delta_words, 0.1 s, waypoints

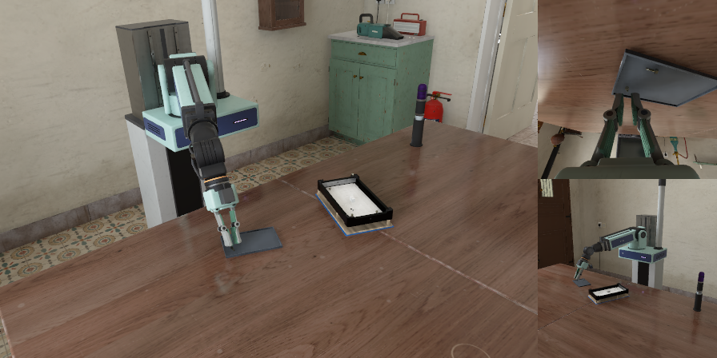R -124 624 922, 22 86 -46, 83 8 55, 12. Base. Camera 658, -2 44 90, 100 5 0

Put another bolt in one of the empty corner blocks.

R right 1 down 5 away 1 cw 1 B500500500
